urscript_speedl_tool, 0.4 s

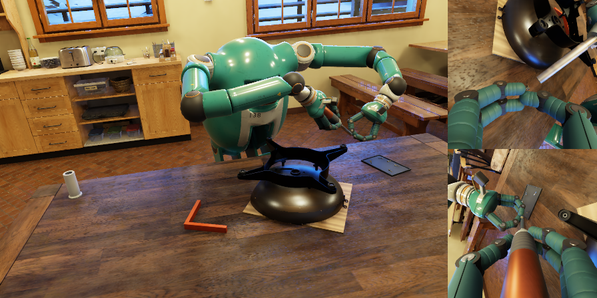R 350 388 1037, 68 66 32, -38 69 -62, 18, tips 0 -19 146, 12 16 146, -12 17 146. L 440 479 1082, -66 69 -29, -74 -56 37, 0, tips 0 5 129, 12 -5 130, -12 -4 130. Base. Camera 614, -3 41 91, 100 8 0

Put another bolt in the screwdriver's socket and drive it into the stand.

speedl(in_tool([0.008, -0.007, 0.027, -0.02, 0.00, -0.01]), a=5) # right
rq_move(249) # right
set_thumb([0.000, 0.000, 0.000]) # right
set_index([0.000, 0.000, 0.000]) # right
set_middle([0.000, 0.000, 0.000]) # right
speedl(in_tool([0.000, 0.000, 0.000, 0.00, 0.00, 0.00]), a=5) # left
rq_move(255) # left
set_thumb([0.000, 0.000, 0.000]) # left
set_index([0.000, 0.000, 0.000]) # left
set_middle([0.000, 0.000, 0.000]) # left
set_base([0.000, 0.000, 0.000])
